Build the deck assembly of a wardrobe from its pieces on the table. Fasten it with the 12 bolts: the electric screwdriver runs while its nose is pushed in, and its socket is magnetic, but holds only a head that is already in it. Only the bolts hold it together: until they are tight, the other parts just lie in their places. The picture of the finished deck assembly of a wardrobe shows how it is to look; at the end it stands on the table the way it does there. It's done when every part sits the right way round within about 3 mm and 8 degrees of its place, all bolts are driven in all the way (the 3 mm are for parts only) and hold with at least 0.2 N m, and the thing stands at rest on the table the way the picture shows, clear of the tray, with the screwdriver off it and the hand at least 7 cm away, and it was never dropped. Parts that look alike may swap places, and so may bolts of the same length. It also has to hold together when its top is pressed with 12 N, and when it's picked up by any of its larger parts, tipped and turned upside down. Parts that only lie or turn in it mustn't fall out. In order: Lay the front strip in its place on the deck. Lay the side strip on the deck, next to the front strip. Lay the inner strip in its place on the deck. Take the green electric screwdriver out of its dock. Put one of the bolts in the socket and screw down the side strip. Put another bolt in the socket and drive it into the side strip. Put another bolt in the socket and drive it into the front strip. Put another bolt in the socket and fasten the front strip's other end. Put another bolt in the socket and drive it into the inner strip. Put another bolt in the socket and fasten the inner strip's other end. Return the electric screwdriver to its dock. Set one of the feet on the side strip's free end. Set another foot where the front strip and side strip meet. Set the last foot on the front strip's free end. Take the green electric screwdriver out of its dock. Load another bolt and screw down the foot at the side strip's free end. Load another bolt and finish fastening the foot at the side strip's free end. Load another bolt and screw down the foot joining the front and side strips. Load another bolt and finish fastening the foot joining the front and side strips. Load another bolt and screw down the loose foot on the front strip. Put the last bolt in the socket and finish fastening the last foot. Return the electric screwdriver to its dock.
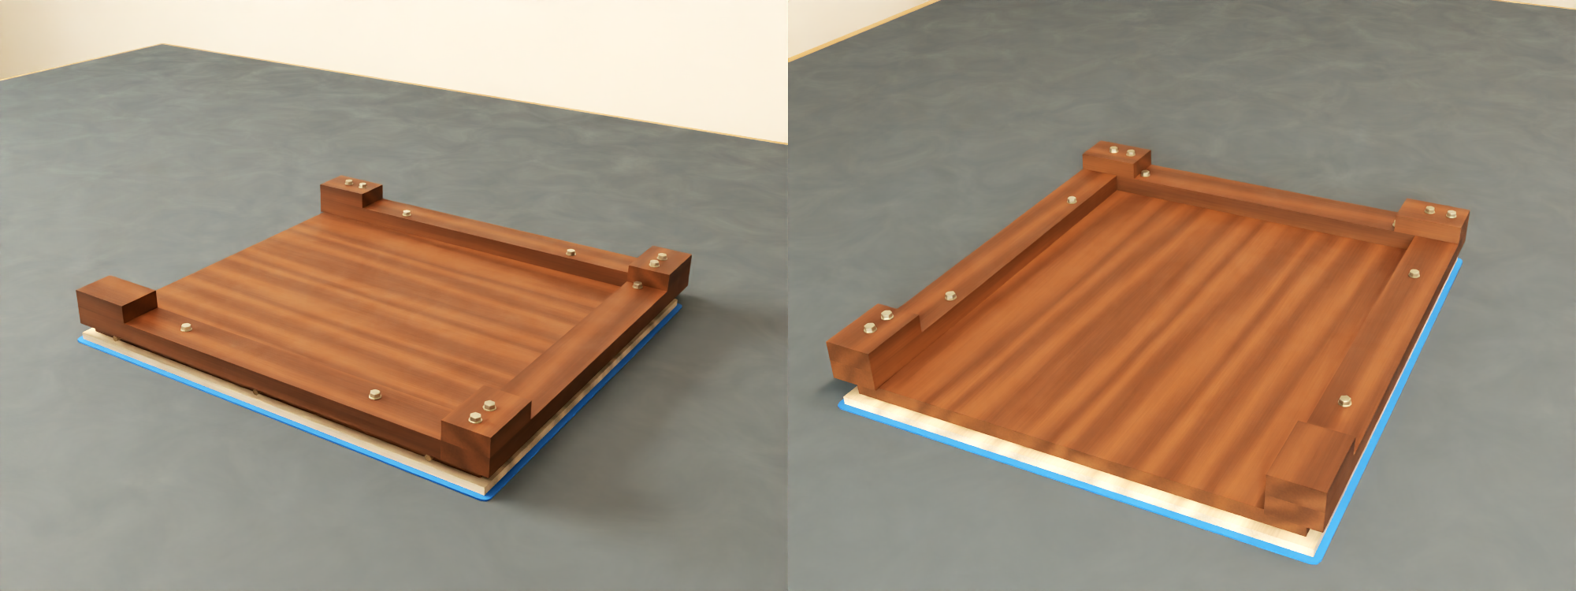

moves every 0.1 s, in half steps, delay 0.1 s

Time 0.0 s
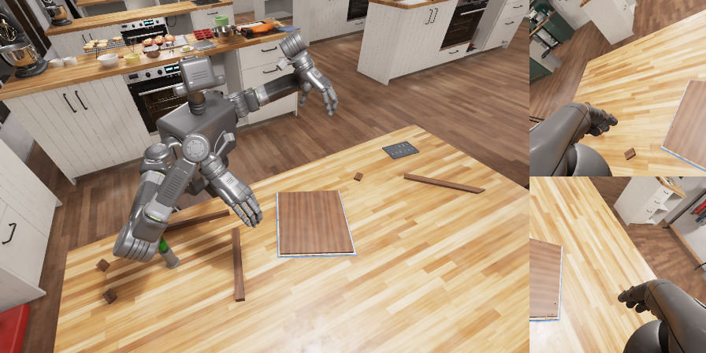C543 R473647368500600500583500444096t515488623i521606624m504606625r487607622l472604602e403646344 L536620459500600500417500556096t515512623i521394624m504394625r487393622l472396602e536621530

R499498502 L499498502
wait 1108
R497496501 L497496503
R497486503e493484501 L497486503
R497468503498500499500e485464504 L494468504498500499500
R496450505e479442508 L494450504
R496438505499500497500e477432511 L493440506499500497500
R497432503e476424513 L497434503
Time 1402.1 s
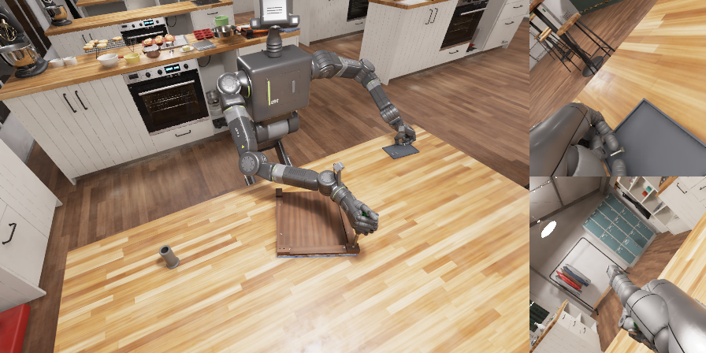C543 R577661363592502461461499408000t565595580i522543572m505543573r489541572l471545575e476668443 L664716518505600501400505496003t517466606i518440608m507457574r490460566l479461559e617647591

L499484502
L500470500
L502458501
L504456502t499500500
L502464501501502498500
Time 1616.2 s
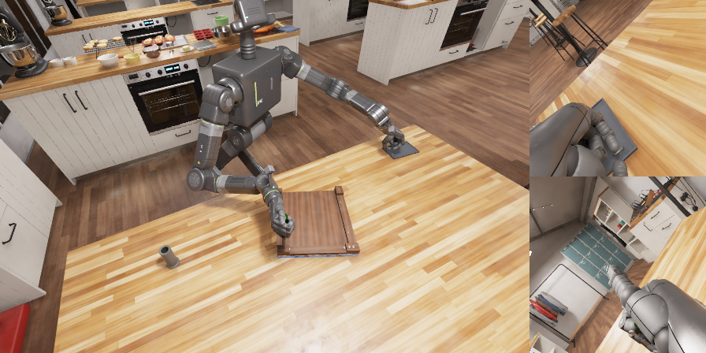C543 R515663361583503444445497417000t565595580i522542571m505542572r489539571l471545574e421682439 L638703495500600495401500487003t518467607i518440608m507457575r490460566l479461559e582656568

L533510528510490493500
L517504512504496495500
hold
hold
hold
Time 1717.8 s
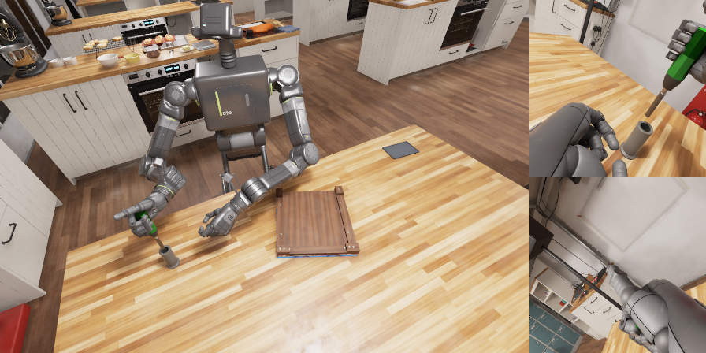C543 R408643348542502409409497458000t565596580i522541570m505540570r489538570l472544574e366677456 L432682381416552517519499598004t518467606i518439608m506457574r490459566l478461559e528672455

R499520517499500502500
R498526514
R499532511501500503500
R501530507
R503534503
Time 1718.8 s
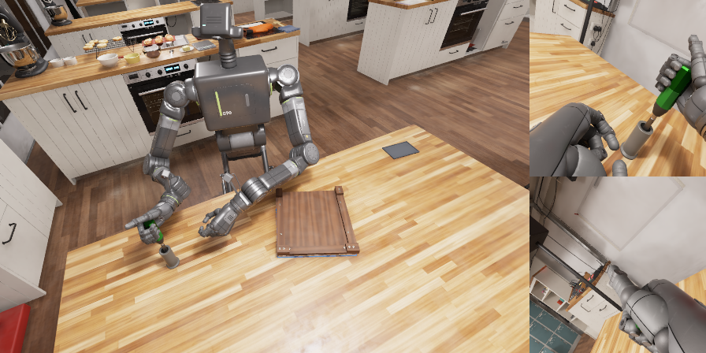C543 R407659351542502409409496458000t565596580i522541570m505540570r489538570l472544574e366681465 L432682381416552517519499598004t518467606i518439608m506457574r490459566l478461559e528672455

R503536503
R501522503
hold
hold
hold
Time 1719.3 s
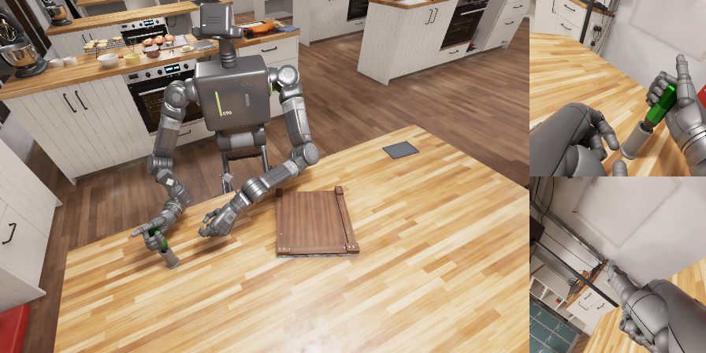C543 R407667351542502409409496458000t565596580i522541570m505540570r489538570l472544574e367684468 L432682381416552517519499598004t518467606i518439608m506457574r490459566l478461559e528672455

hold
Re512508508
hold
hold
hold
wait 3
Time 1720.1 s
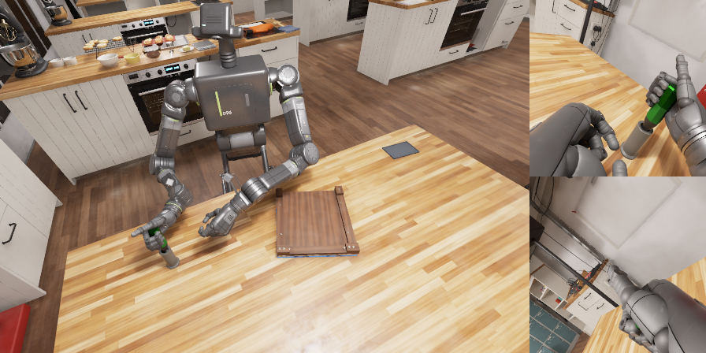C543 R407667351542502409409496458000t565596580i522541570m505540570r489538570l472544574e369685469 L432682381416552517519499598004t518467606i518439608m506457574r490459566l478461559e528671455

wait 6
R504498502
R504500502
R504504502
R502504501
R502506501
R501506503
R501508503
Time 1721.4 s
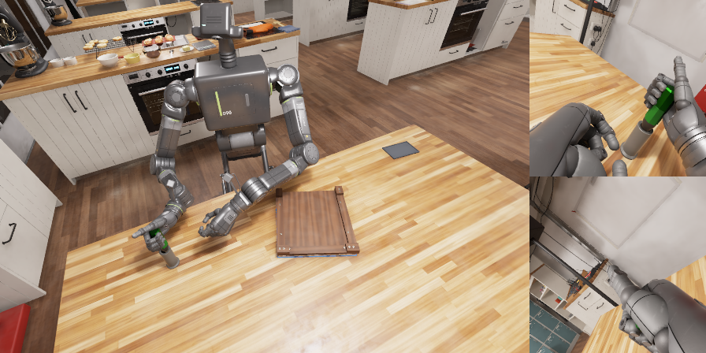C543 R408669351542502409409496458000t565596580i522541570m505540570r489538570l472544574e370685469 L432682381416552517519499598004t518467606i518439608m506457574r490459566l478461559e528671455

R501496503
hold
hold
hold
hold
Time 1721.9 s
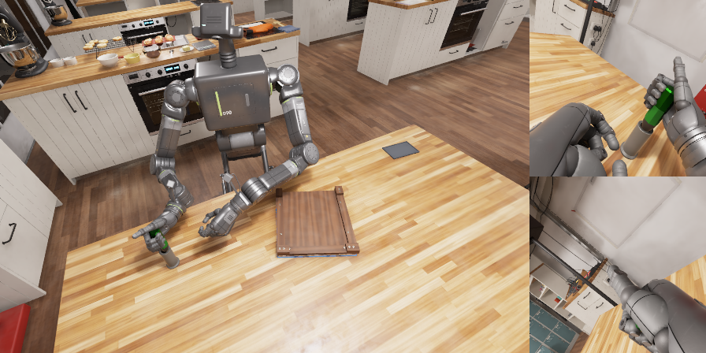C543 R408669351542502409409496458000t565595580i522541570m505540570r489538570l472544574e370685469 L432682381416552517519499598004t518467606i518439608m506457574r490459566l478461559e528671455

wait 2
Ri501501497m500501497r499501498
Ri500505509m500505510r500505510l500502503
Ri500520527m500521529r499522529l498515514
Ri501536532m500536537r499533533l497522516
R502498501i501534525m500538529r498531524
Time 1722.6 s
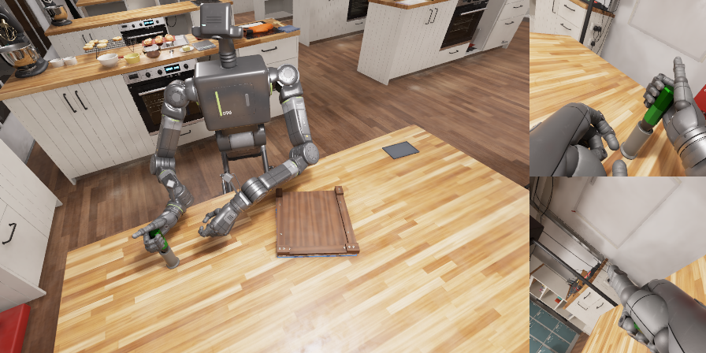C543 R408669351542502409409496458000t565596580i522545580m505545581r489543581l471547579e370685469 L432682381416552517519499598004t518467606i518439608m506457574r490459566l478461559e528671455

Ri501521509l499510505
Ri501509503m500513504r499511503l499506501
R503498503498500499500r500507501
hold
Ri500501500r500502500
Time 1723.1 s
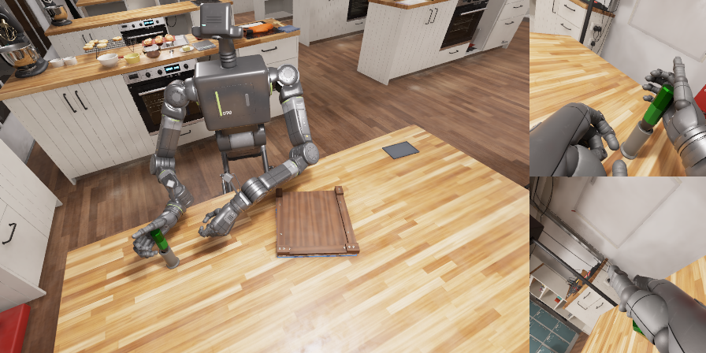C543 R408669351542502409409496458000t564596580i523579605m505584611r487577606l468568591e370685469 L432682381416552516519499598004t518467606i518439608m506457574r490459566l478461559e528671455

hold
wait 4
R499498502
R496498500
R487498500
R477496498
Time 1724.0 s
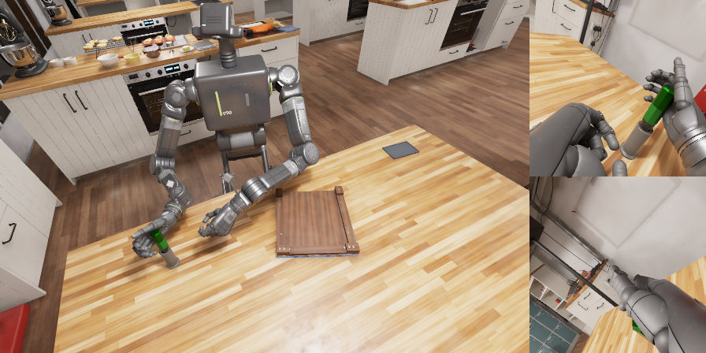C543 R407669351542502409409496458000t564596580i523580605m505584611r487578606l468569591e370685469 L432682381416552516519499598004t518467606i518439608m506457574r490459566l478461559e528671455

R468494498
R457494498t500499500
R448494503t500499500
R442494511t500499500
R445494528t500501500
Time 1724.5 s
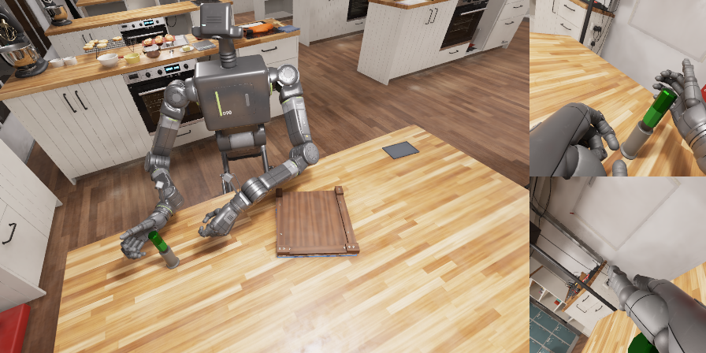C543 R397668351542501409409496458000t564595580i523580605m505584611r487578606l468569591e364683471 L432682381416552517519499598004t518467606i518439608m506457574r490459566l478461559e528671455

R452494553t500501500
R464496574
R480496587
R491496586
R500496568
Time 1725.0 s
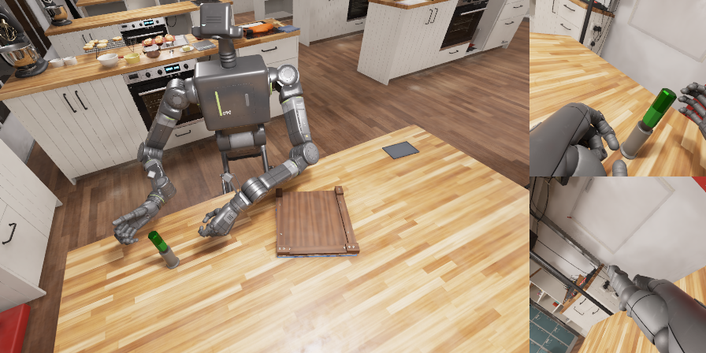C543 R388668365542502409409496458000t564596580i523580605m505584611r487578606l468569591e353679483 L432682381416552517519499598004t518467606i518439608m506457574r490459566l478461559e528671455

R501496545
hold
hold
hold
hold
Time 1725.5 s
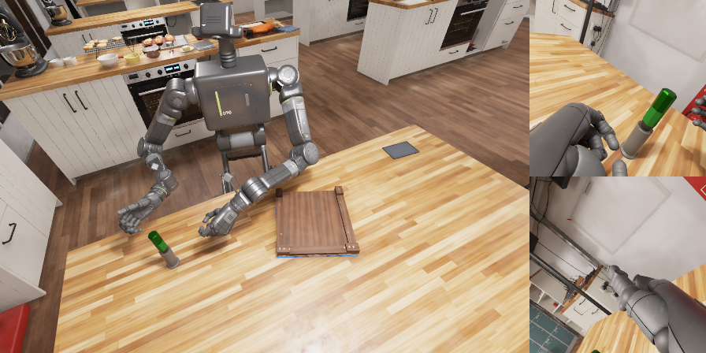C543 R388668373542501409409496458000t564596580i523580605m505584611r487578606l468569591e350678492 L432682381416552516519499598004t518467606i518439608m506457574r490459566l478461559e528671455

hold
hold
hold
hold
hold
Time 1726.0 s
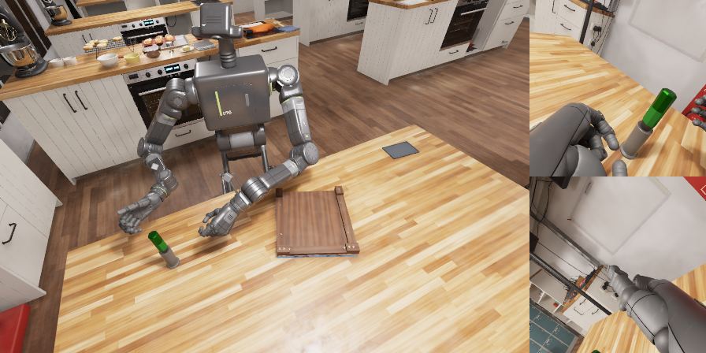C543 R388668373542501409409496458000t564596580i523580605m505584611r487578606l468569591e350678492 L432682381416552516519499598004t518467606i518439608m506457574r490459566l478461559e528671455

done
